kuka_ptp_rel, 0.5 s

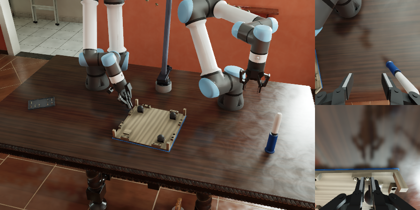R joints 16 -7 151 154 70 -66, 301 -127 58, 5 37 -93, -99 12 -1, 11. L joints -46 -35 124 89 90 -51, 329 504 276, 0 0 -100, 9 100 0, 56. Camera 1724 401 1075, -80 -20 -56, -25 97 1

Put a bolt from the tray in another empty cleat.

R: PTP_REL {A1 1.88, A2 -8.50, A3 -2.13, A4 -9.05, A5 7.58, A6 17.16}
R: GRIP(32.5)
